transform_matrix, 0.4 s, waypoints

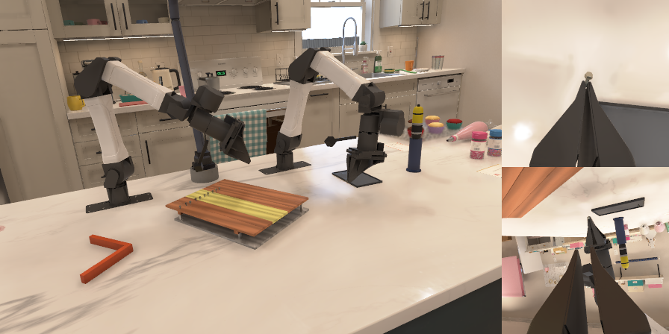R 261 59 123, 28 80 -53, -95 31 -3, 11. L 368 352 37, 4 -15 -99, -98 21 -7, 2. Camera 1169 -317 412, -88 38 -30, 41 91 -7
right matrix: -0.147 -0.949 0.279 0.261 -0.513 0.315 0.799 0.059 -0.846 -0.026 -0.533 0.123; gripper: 0.011
left matrix: -0.218 -0.975 0.041 0.368 -0.966 0.209 -0.150 0.352 0.138 -0.073 -0.988 0.037; gripper: 0.002

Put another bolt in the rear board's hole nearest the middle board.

right matrix: -0.173 -0.937 0.304 0.267 -0.473 0.349 0.809 0.083 -0.864 -0.004 -0.504 0.120; gripper: 0.014
left matrix: -0.282 -0.959 -0.007 0.354 -0.885 0.264 -0.383 0.269 0.369 -0.102 -0.924 0.047; gripper: 0.000
